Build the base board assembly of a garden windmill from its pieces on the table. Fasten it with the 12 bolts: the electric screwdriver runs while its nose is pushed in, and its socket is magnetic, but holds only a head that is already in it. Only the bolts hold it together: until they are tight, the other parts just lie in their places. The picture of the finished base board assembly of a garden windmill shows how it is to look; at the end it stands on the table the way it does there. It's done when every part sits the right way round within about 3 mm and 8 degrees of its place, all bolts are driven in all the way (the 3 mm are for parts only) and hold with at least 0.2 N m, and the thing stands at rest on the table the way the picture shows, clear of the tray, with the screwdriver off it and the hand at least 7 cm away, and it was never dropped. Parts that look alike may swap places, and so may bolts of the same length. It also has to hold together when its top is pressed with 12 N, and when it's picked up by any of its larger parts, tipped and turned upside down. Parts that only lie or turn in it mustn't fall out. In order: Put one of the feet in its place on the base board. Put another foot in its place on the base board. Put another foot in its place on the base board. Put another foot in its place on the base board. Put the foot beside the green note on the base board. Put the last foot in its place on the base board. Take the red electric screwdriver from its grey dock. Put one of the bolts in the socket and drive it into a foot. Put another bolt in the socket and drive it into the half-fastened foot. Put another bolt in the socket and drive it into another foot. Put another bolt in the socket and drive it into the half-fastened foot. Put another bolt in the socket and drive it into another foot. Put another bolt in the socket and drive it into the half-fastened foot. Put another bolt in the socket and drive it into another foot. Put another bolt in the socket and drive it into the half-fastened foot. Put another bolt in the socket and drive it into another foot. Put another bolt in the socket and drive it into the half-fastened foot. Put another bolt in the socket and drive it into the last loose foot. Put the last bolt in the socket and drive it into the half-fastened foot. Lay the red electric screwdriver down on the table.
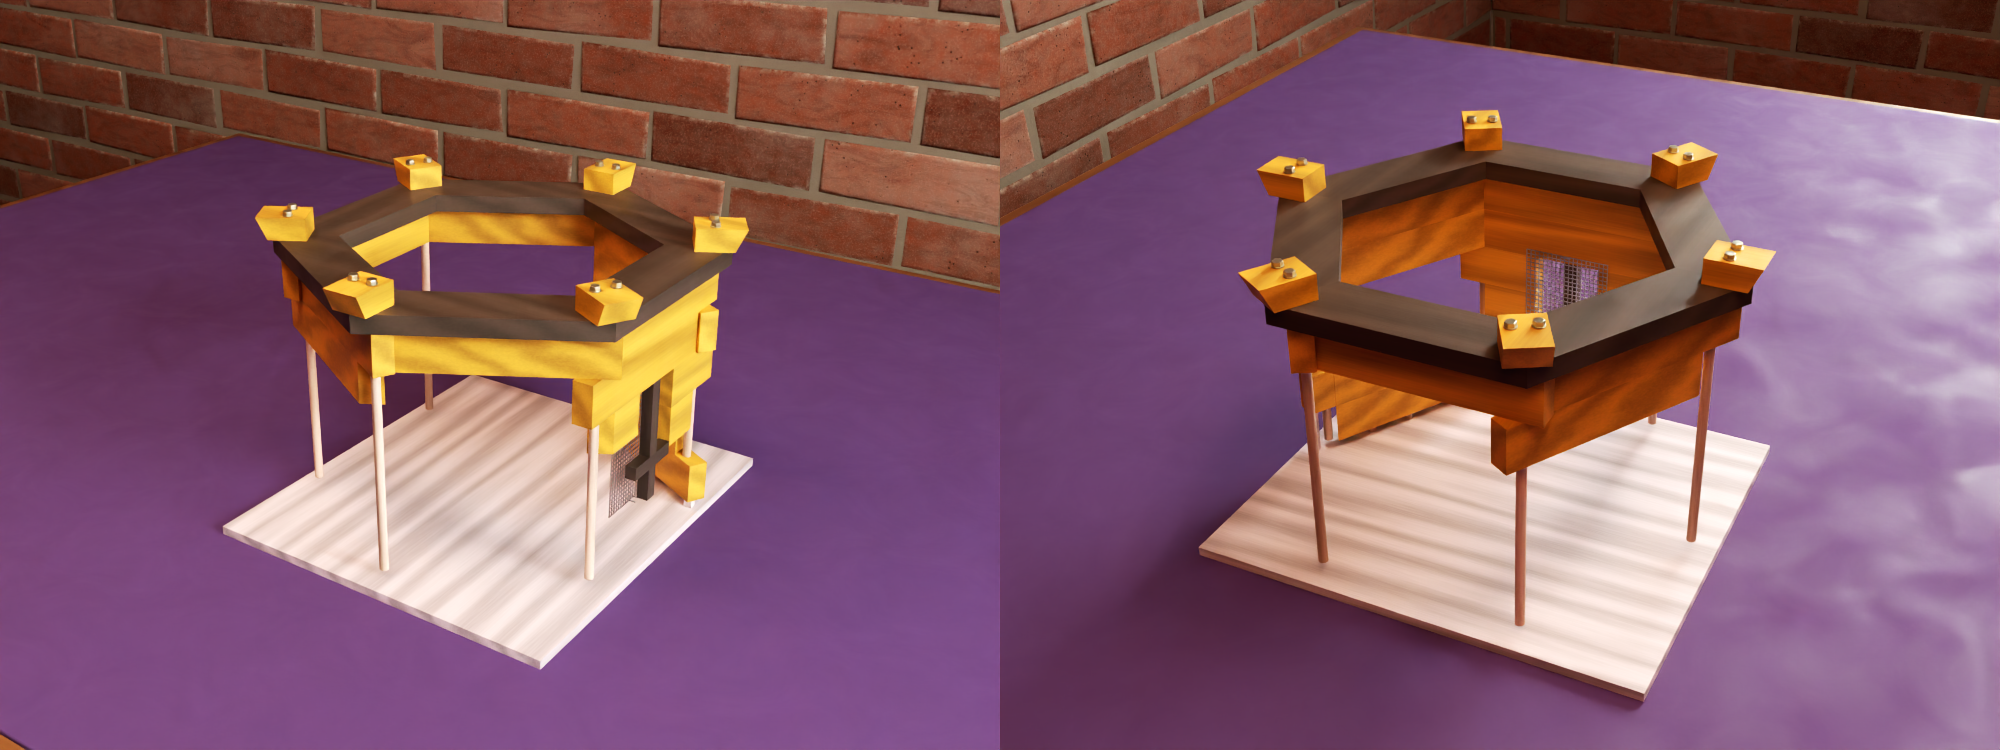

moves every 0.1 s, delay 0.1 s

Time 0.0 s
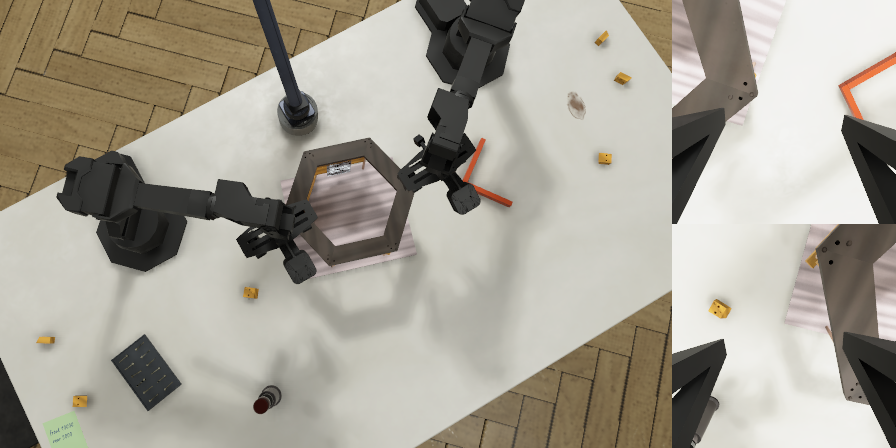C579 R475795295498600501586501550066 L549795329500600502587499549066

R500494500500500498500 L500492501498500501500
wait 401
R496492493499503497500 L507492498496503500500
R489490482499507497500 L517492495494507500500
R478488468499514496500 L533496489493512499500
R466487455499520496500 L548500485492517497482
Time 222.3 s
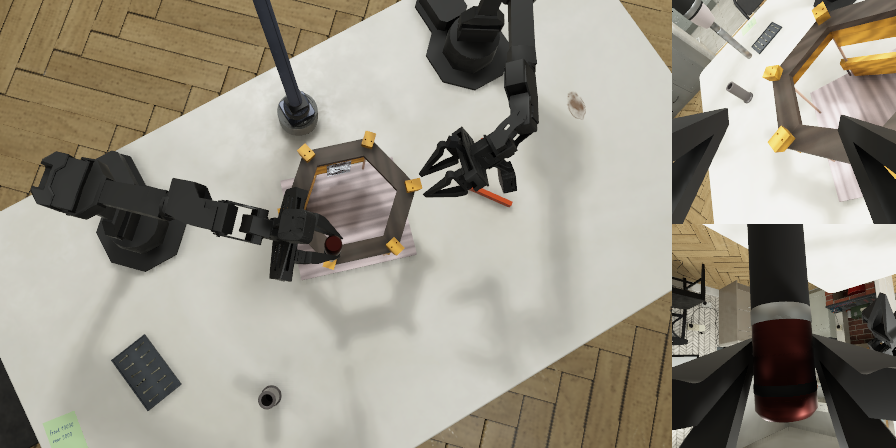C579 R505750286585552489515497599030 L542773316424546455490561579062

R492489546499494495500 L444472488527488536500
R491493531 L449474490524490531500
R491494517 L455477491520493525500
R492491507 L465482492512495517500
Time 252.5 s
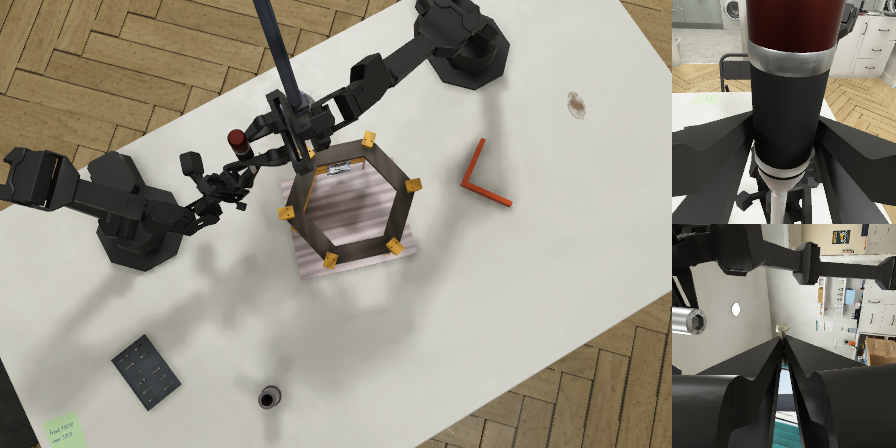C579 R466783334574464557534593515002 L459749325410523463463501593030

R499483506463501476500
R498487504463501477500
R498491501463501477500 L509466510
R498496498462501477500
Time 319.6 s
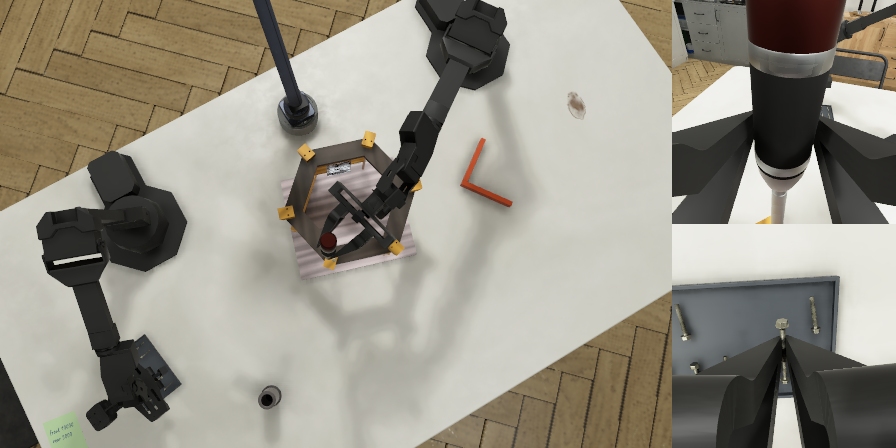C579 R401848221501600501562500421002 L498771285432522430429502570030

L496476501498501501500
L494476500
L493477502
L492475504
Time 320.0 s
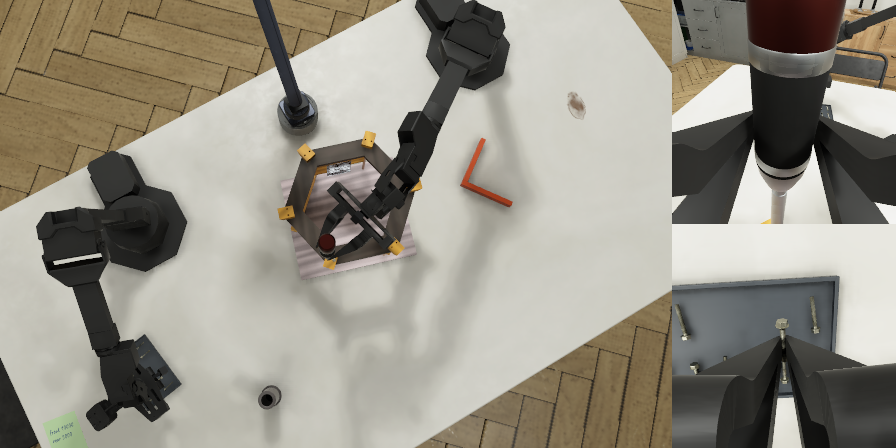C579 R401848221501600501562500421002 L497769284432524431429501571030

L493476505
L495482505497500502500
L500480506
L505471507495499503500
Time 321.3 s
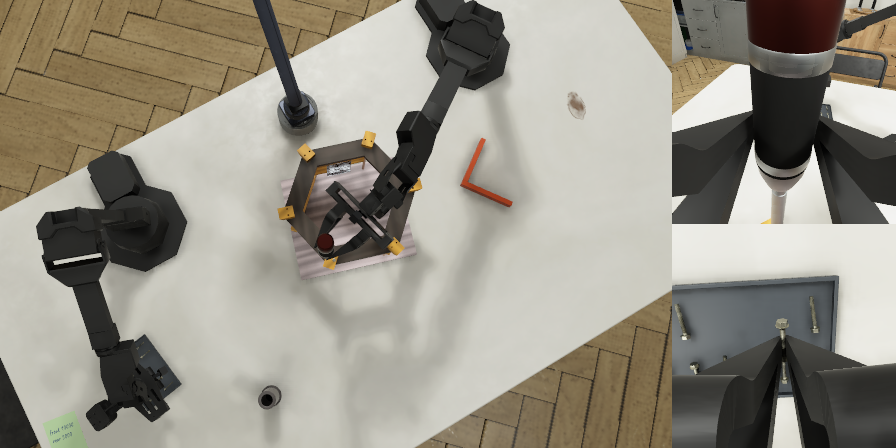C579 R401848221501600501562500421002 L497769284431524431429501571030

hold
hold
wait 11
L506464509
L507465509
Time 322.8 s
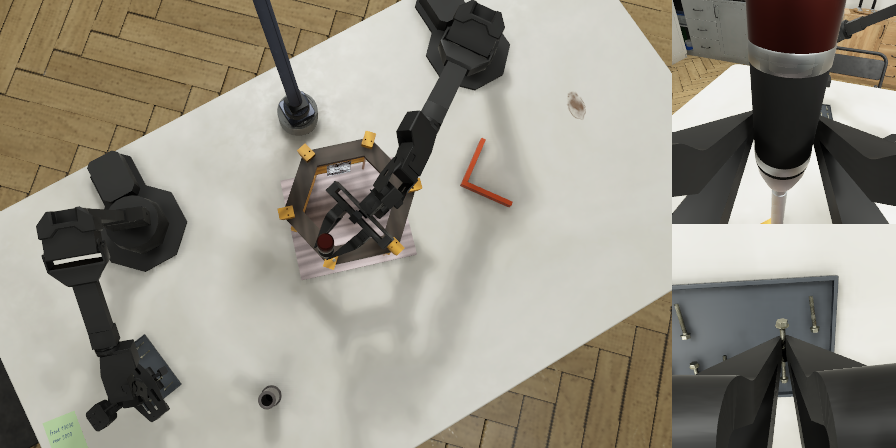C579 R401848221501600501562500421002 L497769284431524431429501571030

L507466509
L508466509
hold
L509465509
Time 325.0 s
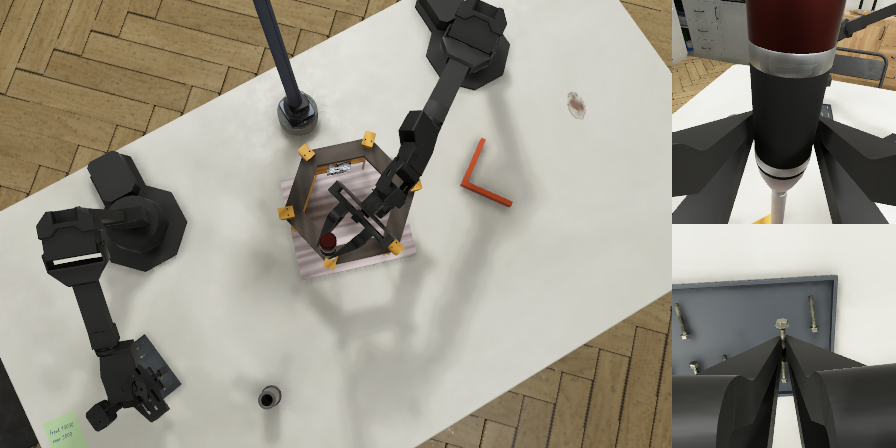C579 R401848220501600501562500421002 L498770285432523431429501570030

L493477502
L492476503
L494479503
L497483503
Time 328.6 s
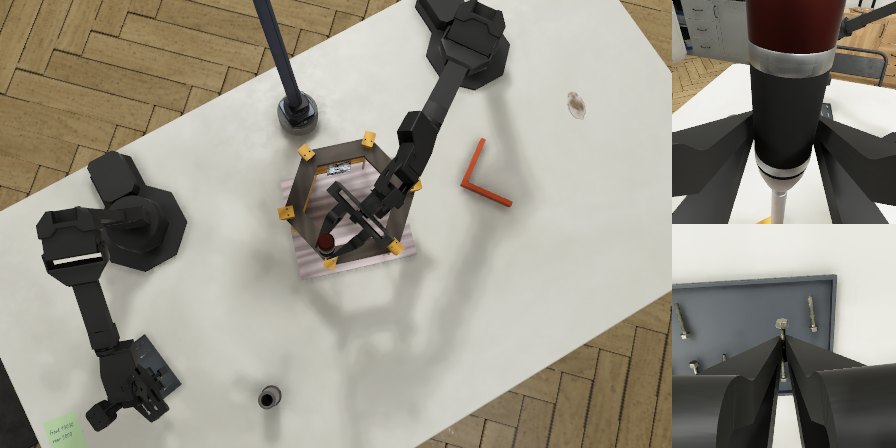C579 R401848220501600500562500421002 L497770285431524431429502571030

L508466509
L507466508
L507467508
L507468508
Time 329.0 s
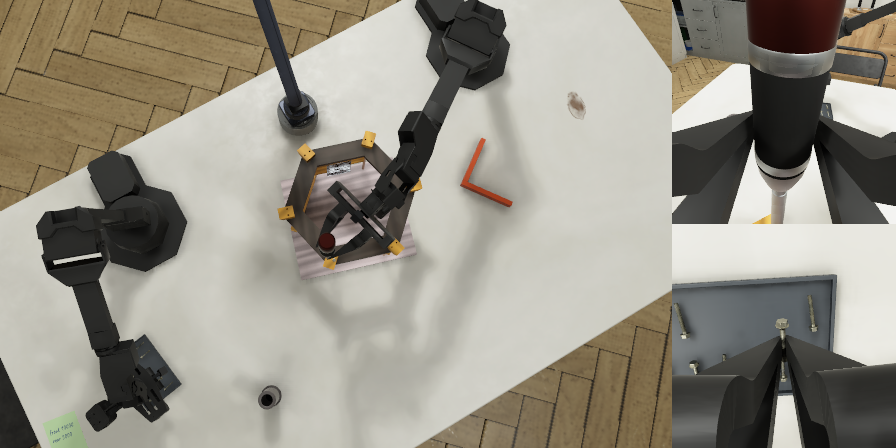C579 R401848220501600500562500421002 L497770285431523431429502571030

L507469508
L507468508
hold
hold
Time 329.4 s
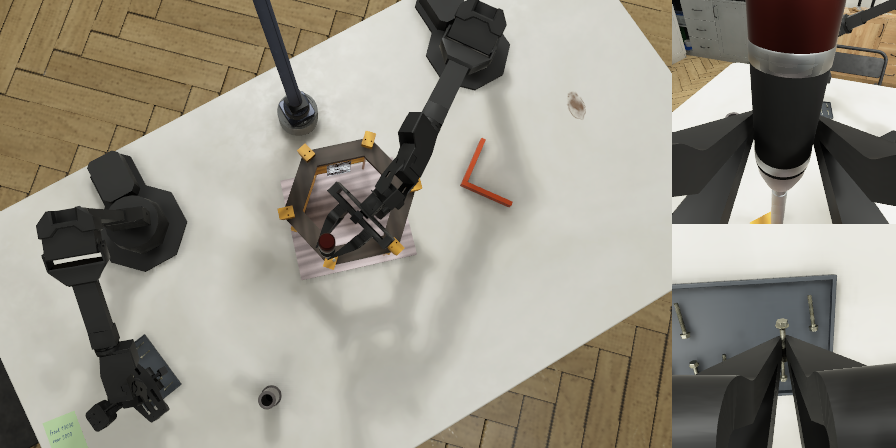C579 R401848220501600500562500421002 L497772285431524431429502571030

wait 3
L507465508
L507467507
L507469507
L508470507
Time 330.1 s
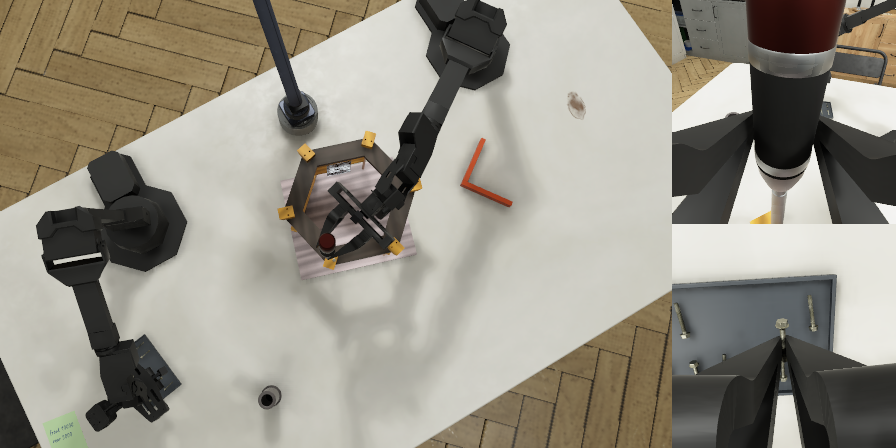C579 R401848220501600500562499421002 L497772285431523431430502571030

L508471507
L508470507
L508469507
L507469507
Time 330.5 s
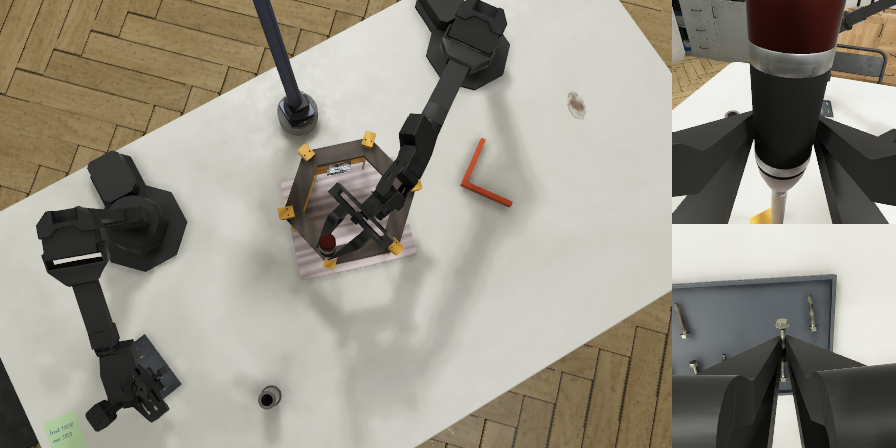C579 R401848220501600500562499421002 L498774285431523431430502571030

L507468507
hold
hold
hold
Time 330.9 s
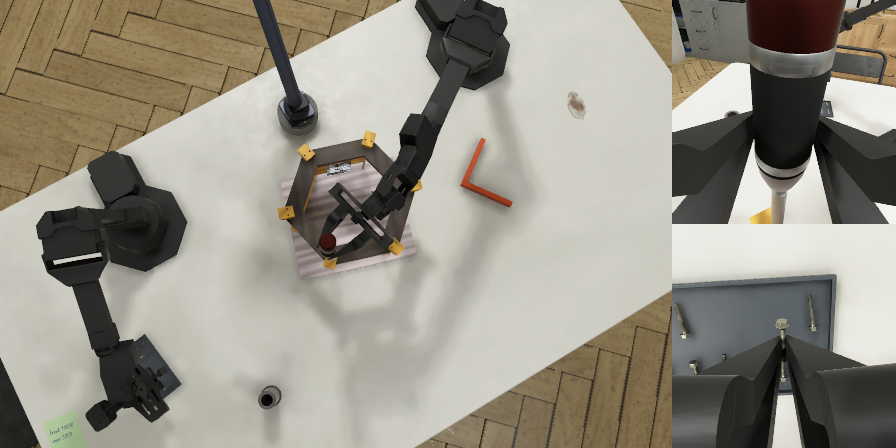C579 R401848220501600500562499421002 L498775285431523431429502571030

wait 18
R501490496
R505481497497499498500
R511470501498499497500 L506468506
R523466511500498494500 L506472505496499503500
R536468523503498490500 L505478503497499503500
R545474533506497488500 L504484502498499502500
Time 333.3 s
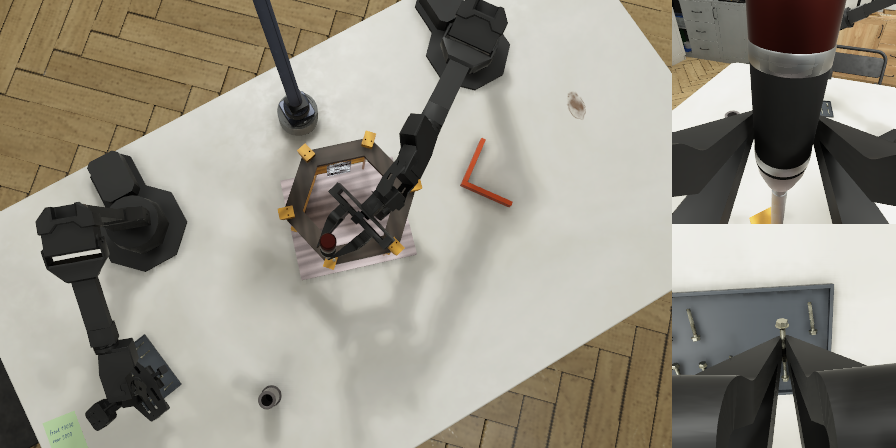C579 R403844222503600502562500421002 L498775285431523431429502571030

R549479539508496486500 L504490501499499501500
R548482542508496486500 L503495500
R547482543509496486500 L503500500500500500500
R546482544509496486500 L502504500
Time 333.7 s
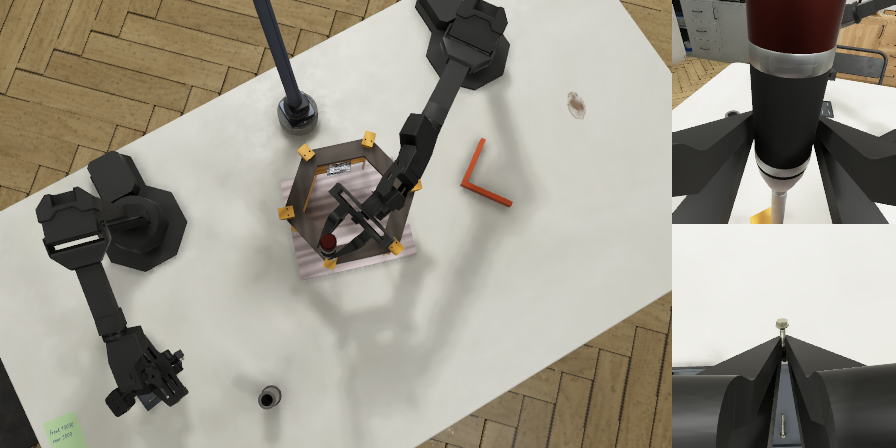C579 R418839233516598512564499423002 L498775285432523431429502571030

R546481546510496486500 L502506499501500499500
R543480547510495485500 L502506499
R540478548510495485500 L502506500
R537477549511495485500 L502506500
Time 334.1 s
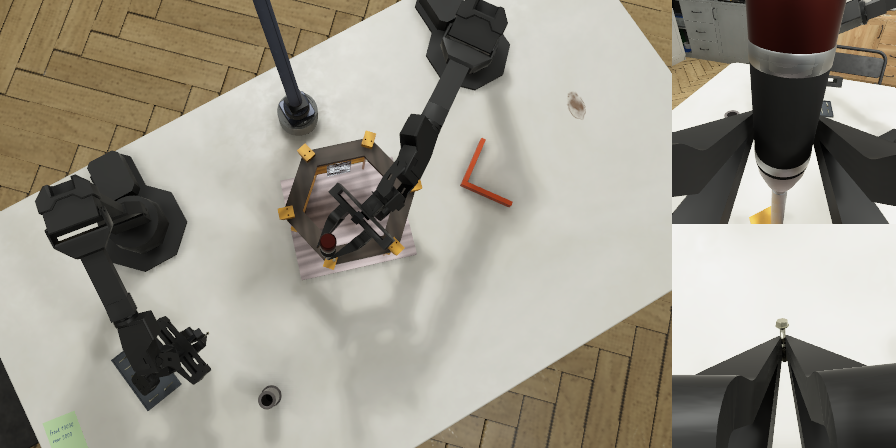C579 R432835247529592525567498426002 L498775285431523431429502571030

R536476549511495486500
R535474551512495486500
R534473552512494486500
R532471553513494485500 L501505500
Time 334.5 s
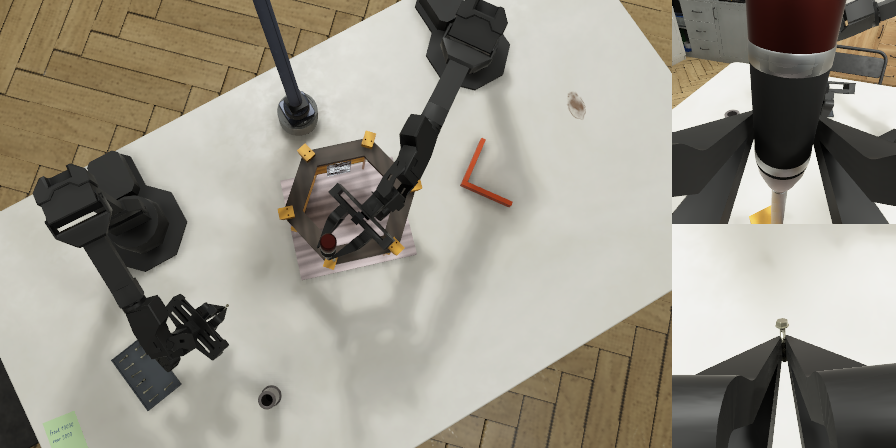C579 R444830263540583538571498429002 L498776285431523431429502571030

R530470554513494485500
R526468555513494485500
R522466556514494486500
R518465556515493486500
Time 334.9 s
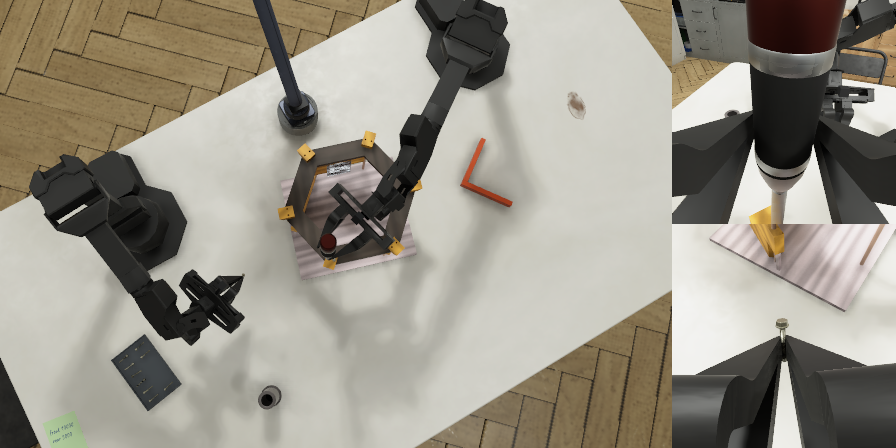C579 R453822279549569553575498434002 L498776285432523431429502571030

R514464556515493486500 L501505499
R512462555516493486500
R510460555516493485500
R507459555517493485500 L501506499
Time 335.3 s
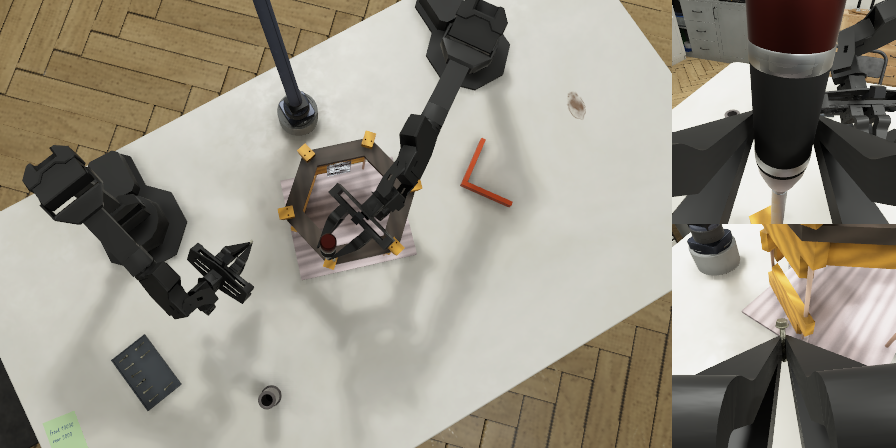C579 R458813296553552567579498439002 L498776285432523431429502571030

R505459556517493486500
R503459555517493487500 L501506500
R502459553517493488500 L502507500
R503463548515494489500
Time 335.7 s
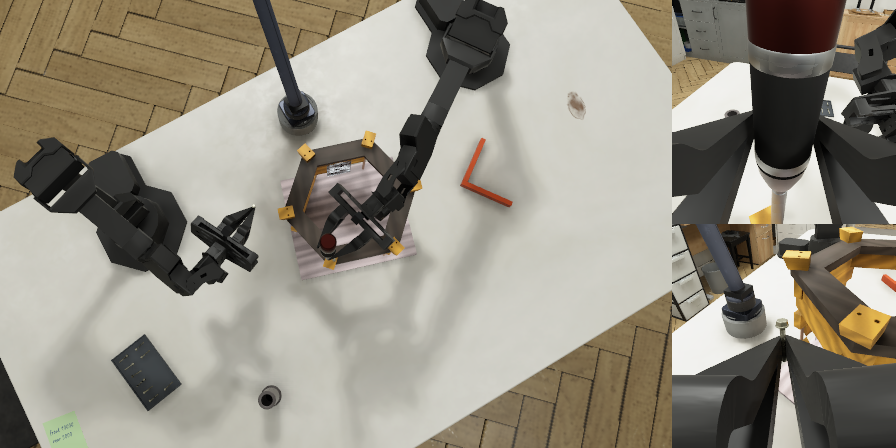C579 R461801314553531579583498445002 L498776285431523431429502571030

R505469542513496491500
R507474533508498493500
R509478524504499495500
R508483515
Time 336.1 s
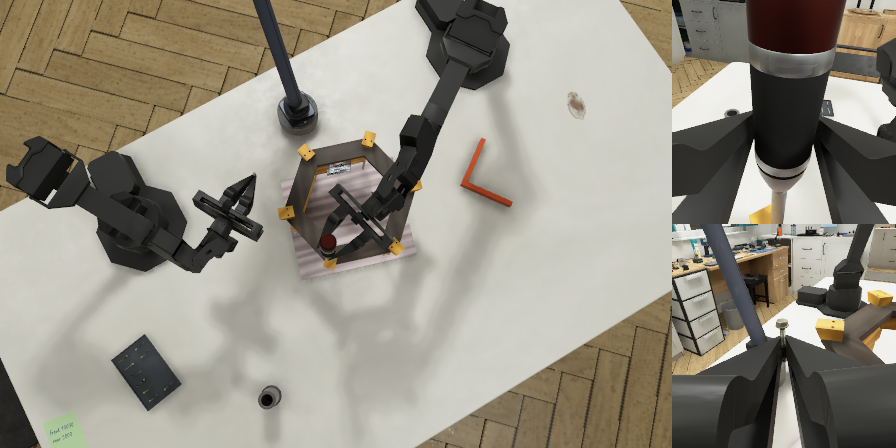C579 R463792328550514585586498450002 L498776285431523431429502571030

hold
hold
hold
hold
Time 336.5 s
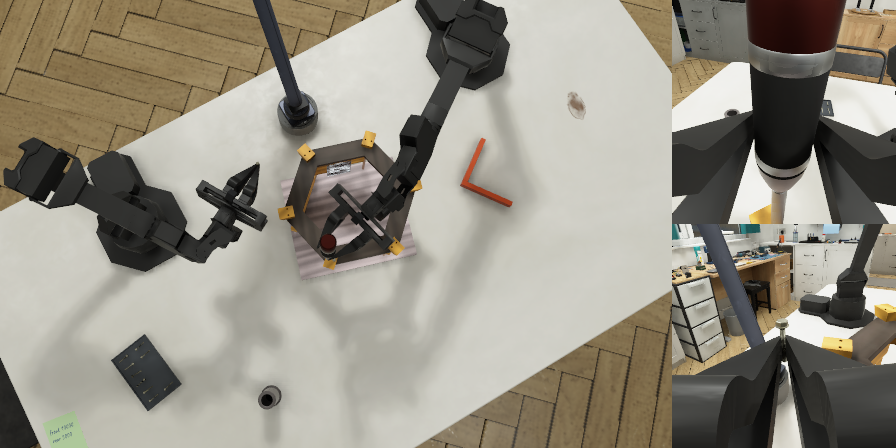C579 R464790331550513586587498450002 L498776285432523431429502571030

hold
hold
hold
hold
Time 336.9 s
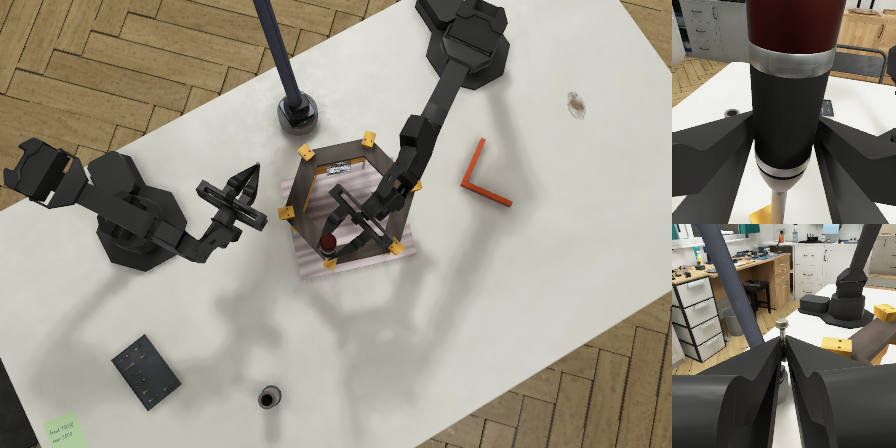C579 R464790331550513586587498450002 L498776285432523431429502571030

hold
hold
hold
L502505500
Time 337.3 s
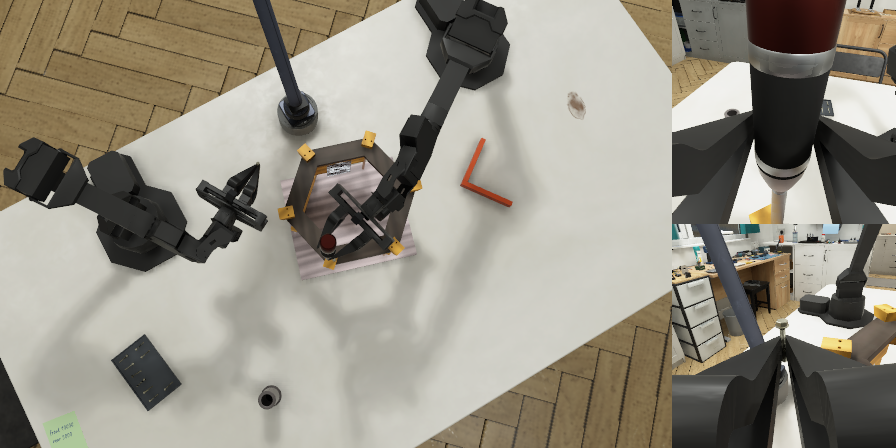C579 R464790331550513586587498450002 L498776285432523431429502571030

hold
hold
hold
hold
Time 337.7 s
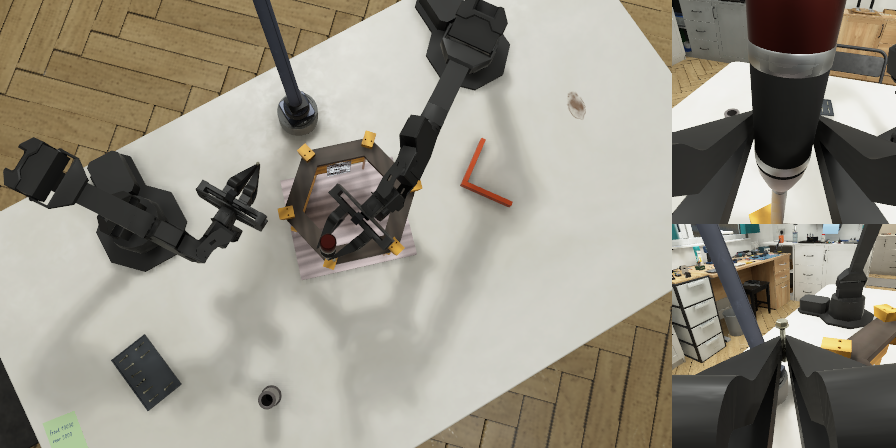C579 R464790331550513586587498450002 L498777285432523431429502571030

hold
hold
hold
hold
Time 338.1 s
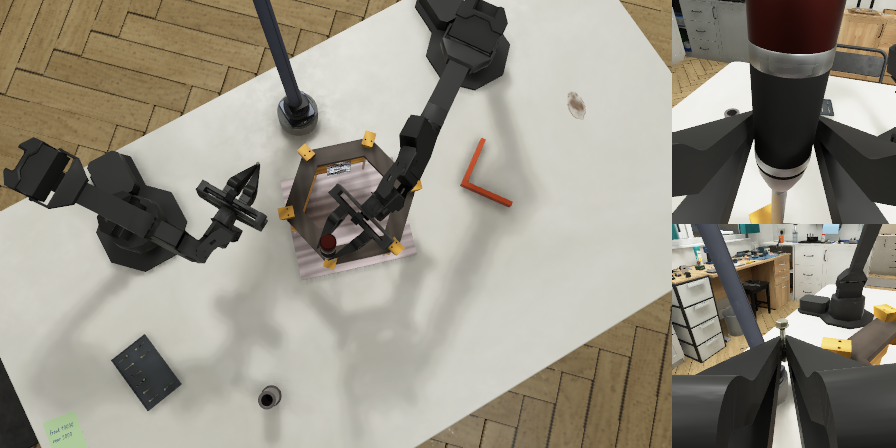C579 R464790331550513586587498450002 L498777285432523431429502571030

hold
L502504499
hold
hold
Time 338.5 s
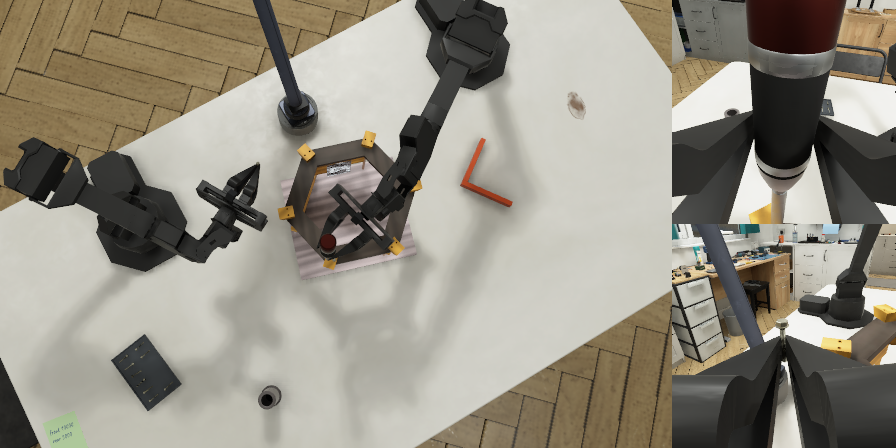C579 R464790331550513586587498450002 L498777285432523431429502571030

L502505500
hold
L502504500
hold
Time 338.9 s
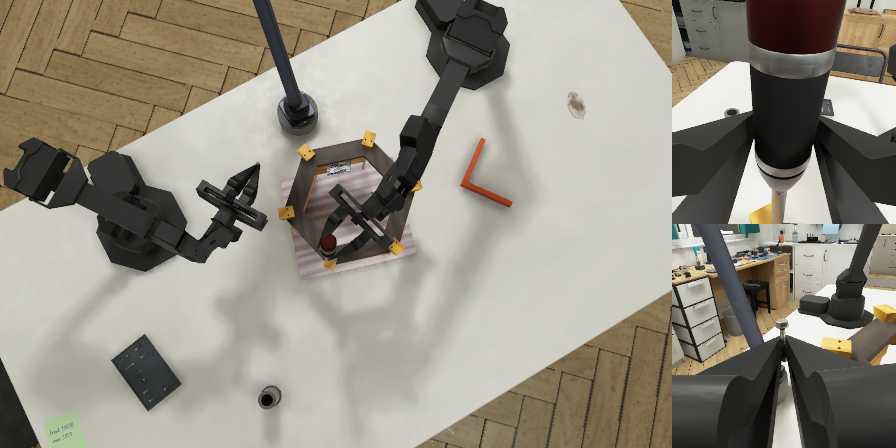C579 R464790331550513586587498450002 L498777285431523431429502571030

L503504500
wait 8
L502500500
L500485501498498501500
L499471502496496502500
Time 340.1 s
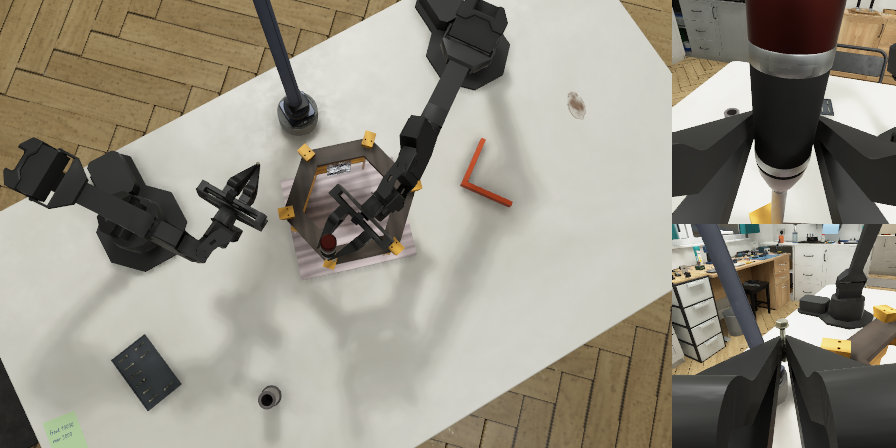C579 R464790331550513586587498450002 L498777285432523431429502571030

L498469503
L497469505
L498468505495500502500
L500466504
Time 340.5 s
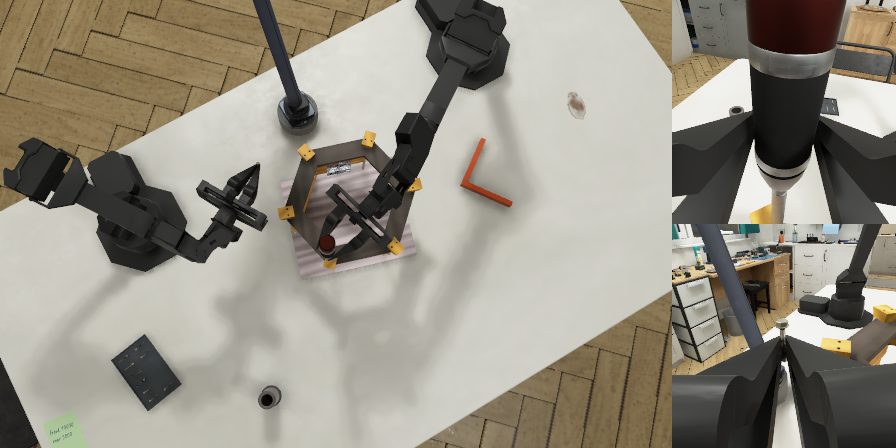C579 R464790331550513586587498450002 L497776285434524429427502568030

L500466503
L500468502
L500468501496501502500
L500469501497501502500
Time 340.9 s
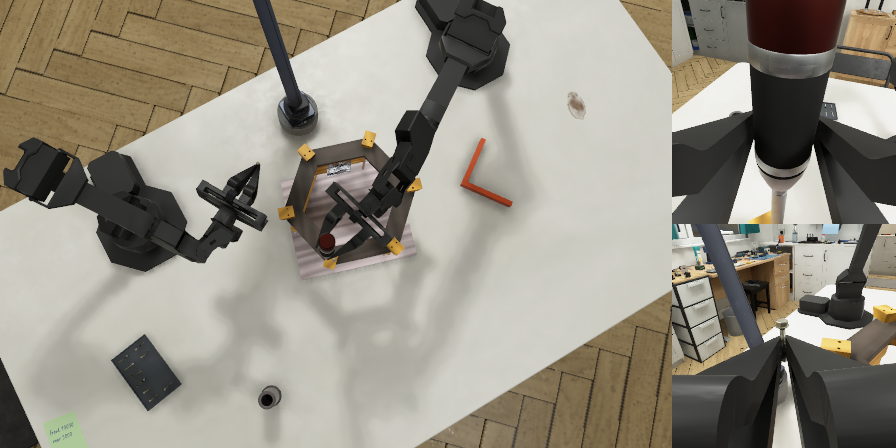C579 R464790331550513586587498450002 L497772285434523429427502568030

L501471501
L502472500
L502475500
hold
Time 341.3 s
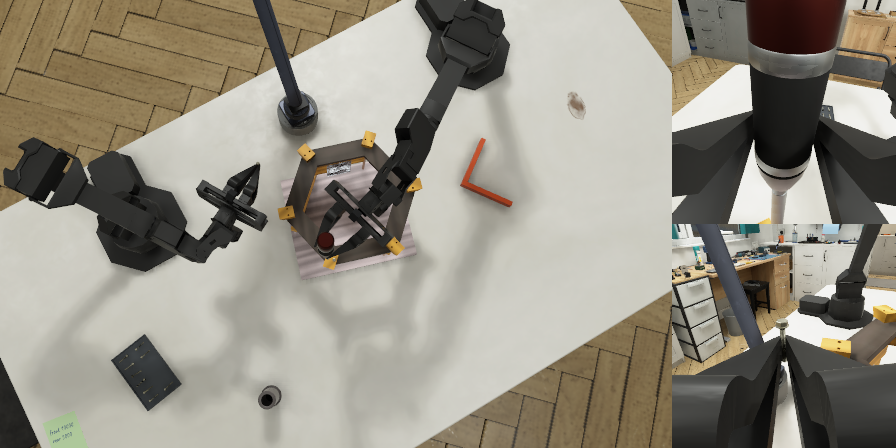C579 R464790331550513586587498450002 L497769285433523430428501569030

hold
hold
L502481502
hold
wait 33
